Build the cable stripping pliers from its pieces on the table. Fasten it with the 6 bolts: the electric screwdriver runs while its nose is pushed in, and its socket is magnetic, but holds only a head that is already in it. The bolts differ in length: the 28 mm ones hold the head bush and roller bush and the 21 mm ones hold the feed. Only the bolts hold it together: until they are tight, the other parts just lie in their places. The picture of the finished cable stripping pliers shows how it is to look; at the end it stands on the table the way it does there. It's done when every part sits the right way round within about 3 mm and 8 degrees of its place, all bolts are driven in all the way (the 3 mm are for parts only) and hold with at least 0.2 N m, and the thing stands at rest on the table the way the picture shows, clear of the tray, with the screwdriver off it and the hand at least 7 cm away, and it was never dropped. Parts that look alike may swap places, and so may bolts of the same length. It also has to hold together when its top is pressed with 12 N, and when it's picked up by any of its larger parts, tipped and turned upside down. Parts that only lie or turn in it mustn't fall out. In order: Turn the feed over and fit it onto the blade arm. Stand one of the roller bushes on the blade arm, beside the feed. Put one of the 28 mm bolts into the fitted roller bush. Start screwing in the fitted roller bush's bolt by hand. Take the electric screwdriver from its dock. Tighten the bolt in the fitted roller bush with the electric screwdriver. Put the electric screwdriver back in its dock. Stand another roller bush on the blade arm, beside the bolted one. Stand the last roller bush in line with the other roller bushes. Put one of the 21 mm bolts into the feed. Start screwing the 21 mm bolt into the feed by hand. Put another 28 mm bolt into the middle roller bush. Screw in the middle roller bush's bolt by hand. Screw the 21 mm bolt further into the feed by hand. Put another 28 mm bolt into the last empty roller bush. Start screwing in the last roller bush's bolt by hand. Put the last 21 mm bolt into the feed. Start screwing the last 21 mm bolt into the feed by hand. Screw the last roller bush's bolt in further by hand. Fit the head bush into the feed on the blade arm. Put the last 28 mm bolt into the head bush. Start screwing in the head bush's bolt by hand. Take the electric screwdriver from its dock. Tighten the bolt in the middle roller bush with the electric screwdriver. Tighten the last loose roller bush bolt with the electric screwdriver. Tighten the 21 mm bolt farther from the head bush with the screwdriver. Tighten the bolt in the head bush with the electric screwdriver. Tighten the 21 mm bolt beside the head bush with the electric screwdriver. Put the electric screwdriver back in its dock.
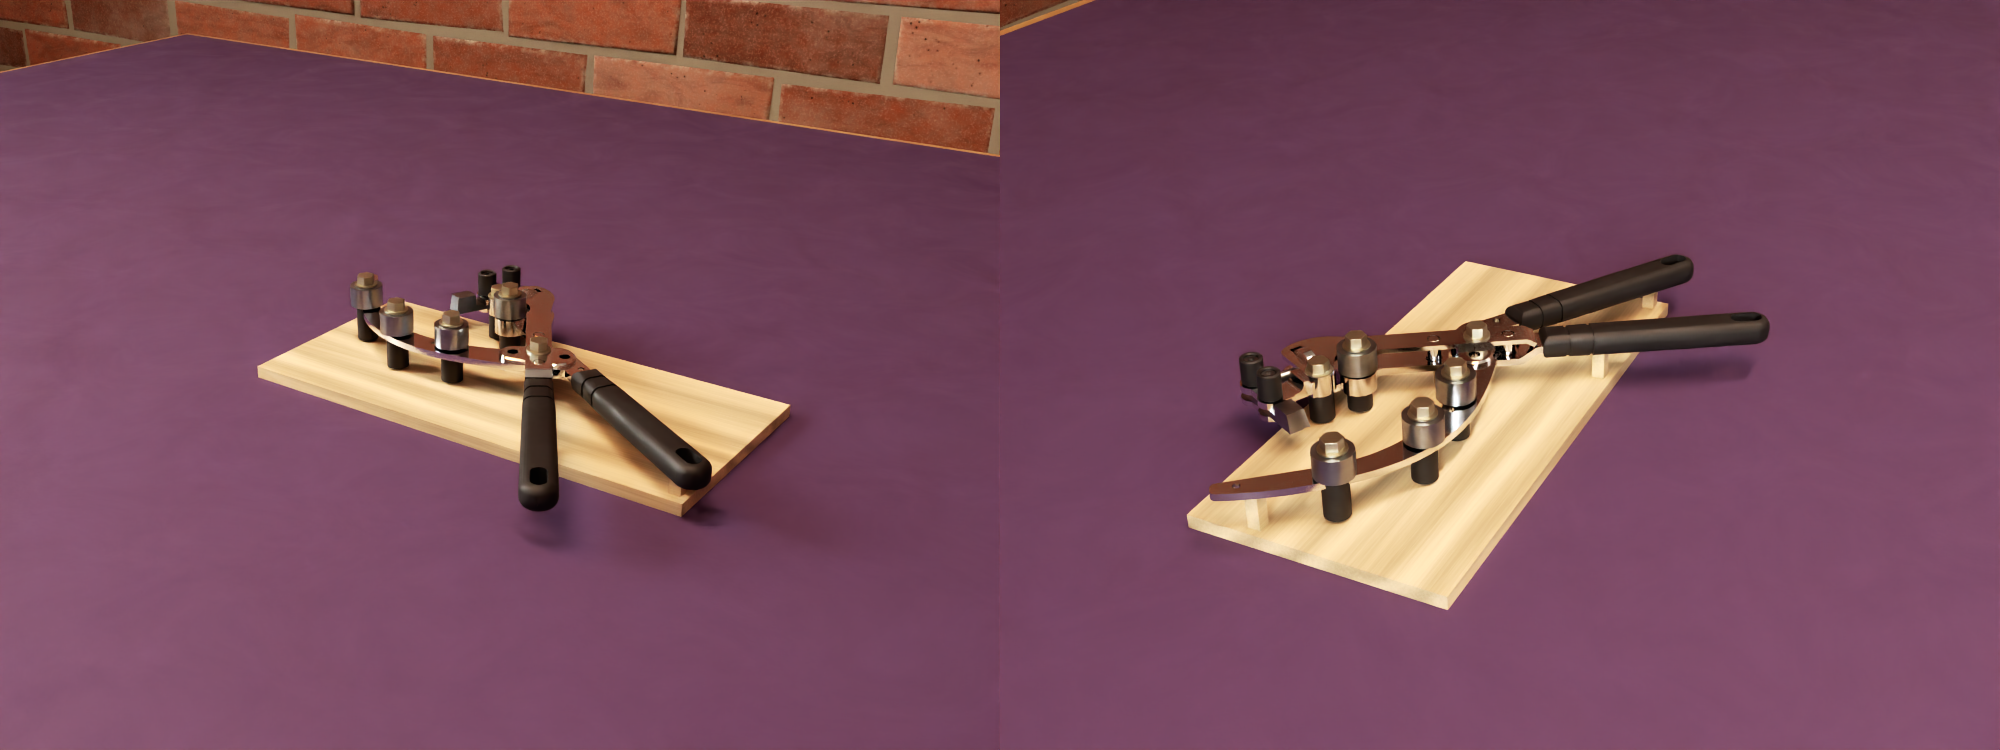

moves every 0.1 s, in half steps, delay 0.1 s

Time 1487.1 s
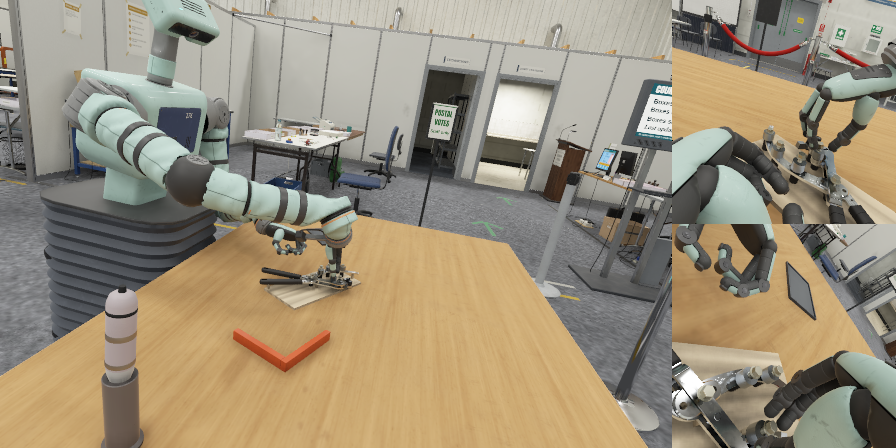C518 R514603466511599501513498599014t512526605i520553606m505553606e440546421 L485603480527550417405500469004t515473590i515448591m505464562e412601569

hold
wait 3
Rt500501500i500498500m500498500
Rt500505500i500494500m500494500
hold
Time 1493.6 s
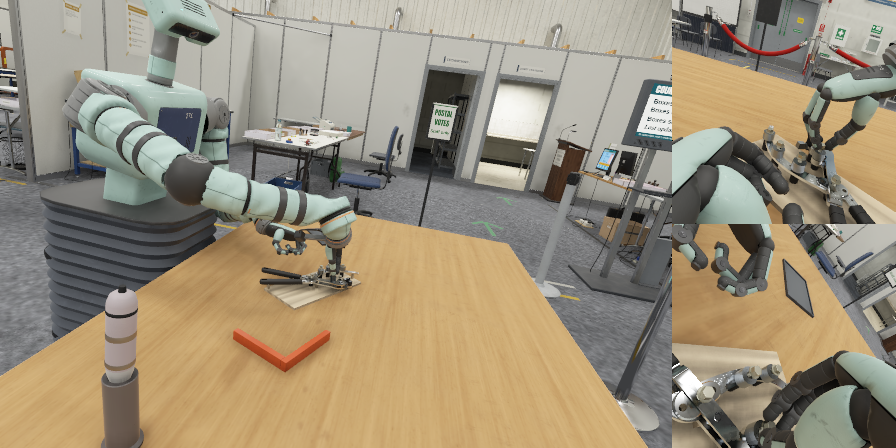C518 R514603466510599501522497597002t513533603i520548605m505546604e438545417 L485603480527550417405500469004t515473590i515448591m505464562e412601569

R497498500507582501500
R496498502510582501500
R496498504510574501500
R495498506509570503500e494498495
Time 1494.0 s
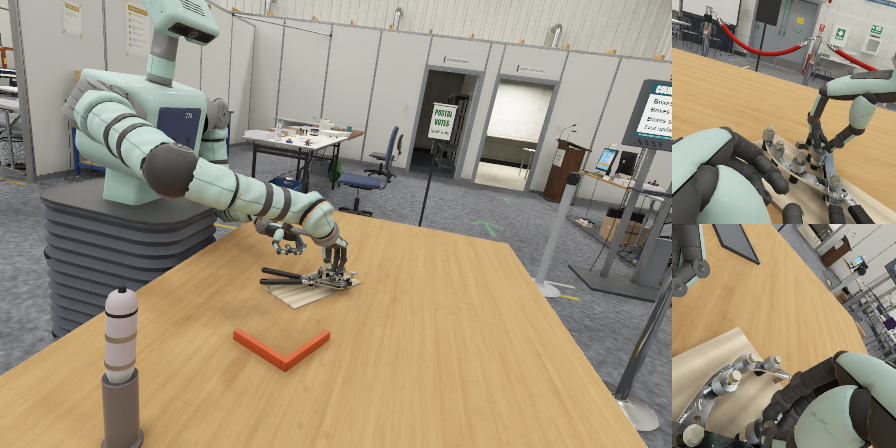C518 R514603465510600500567493574001t513533604i520548605m505545604e435539410 L485602480527550417405500469004t515473590i515448591m505464562e412601569

R497498503509578503500
R499498501508588500500
R500498503510592498500
R500496503508594500500
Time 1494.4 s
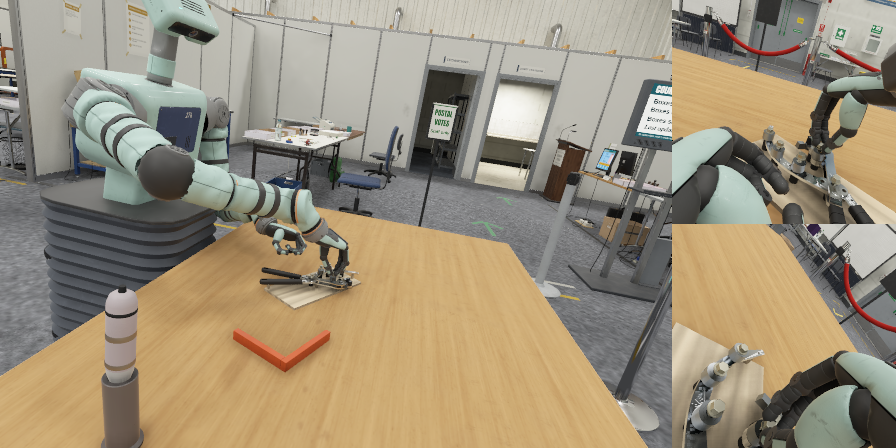C518 R513603465509600503599491514001t513533604i520548605m505545604e434546412 L485603480527550417405500469004t515473590i515448591m505464562e412601569

R501498501510596501500
R499498501507592501500e528534561
R497498503506576503500
R499498501504554501500
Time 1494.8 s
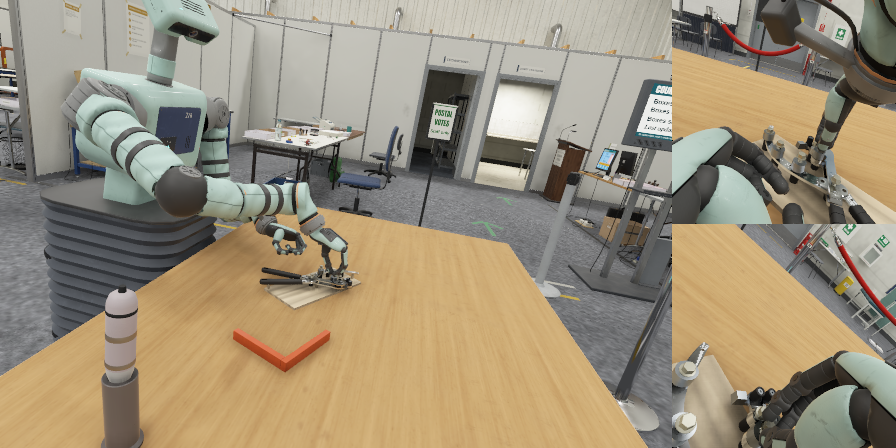C518 R512603465510599504588493453001t513533604i520548605m505545604e437552420 L485603480527550417405500469004t515473590i515448591m505464562e412601569

R499498501501528501500
R496498502499510501500
hold
hold
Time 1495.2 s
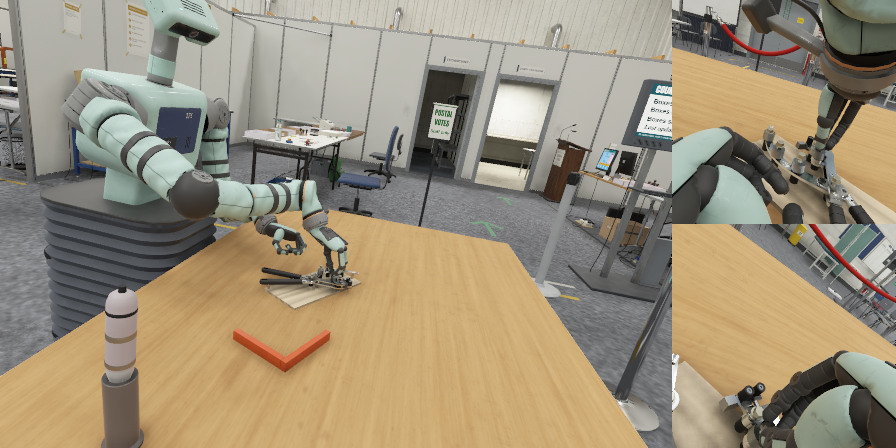C518 R512603466511599503573495432001t513533604i520548605m505545604e440554426 L485602480527550417405500469004t515473590i515448591m505464562e412601569

hold
hold
Rt499500500i500499500
Rt500499500i500501500m500501500
Rt500498500i500502500m500502500
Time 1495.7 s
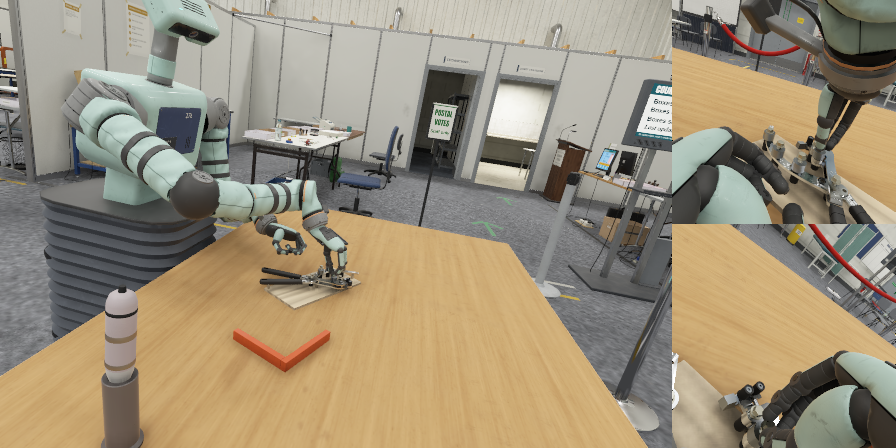C518 R512603466510599503573495432002t512533604i520548605m505545604e440554426 L485603480527550417405500469004t515473590i515448591m505464562e412601569

Rt500497500i500503500m500503500
Ri500503500m500503500
Rt500497500m500504500
Rm500504501
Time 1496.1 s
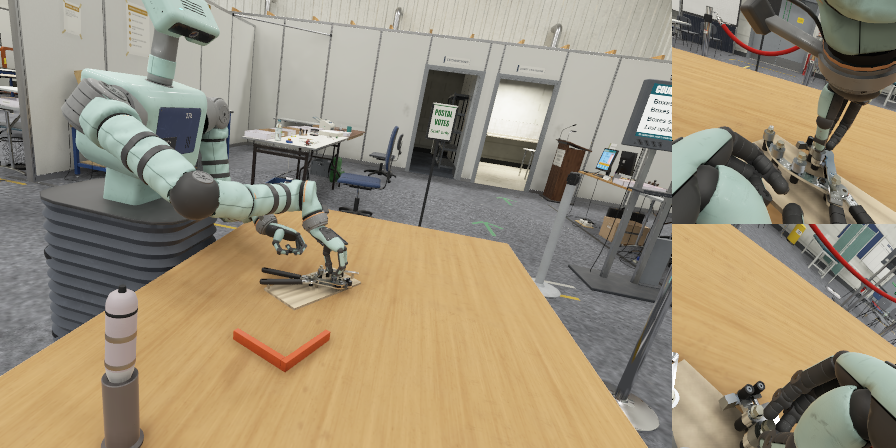C518 R512603466510599503573495432007t512530604i520551605m505548604e440554426 L485603480527550417405500469004t515473590i515448591m505464562e412601569

R499496501499488499500t500498500
R499496501496470499500t500498501
R497498500494448500500
R499498499493424499500e480470446
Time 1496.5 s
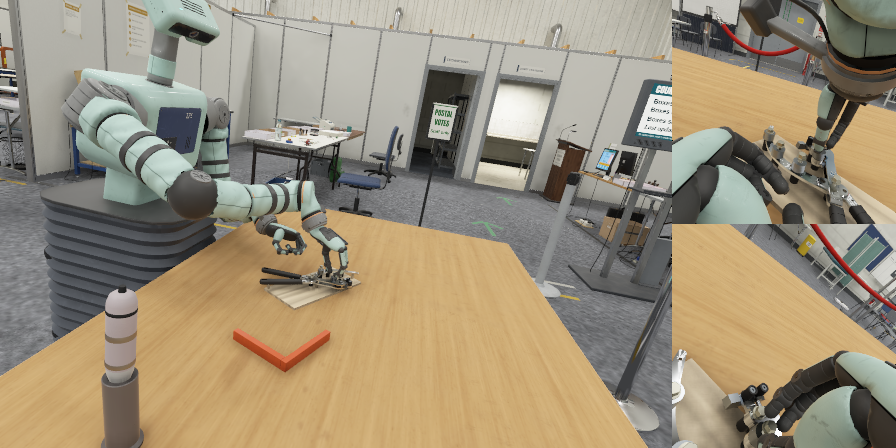C518 R512603466510599503580493441011t512528604i520552605m505551605e439554424 L485603480527550417405500469004t515473590i515448591m505464562e412601569

R497496497491410497500
R496496499490406499500i500500501
R497496500490404499500
R497496500490404499500
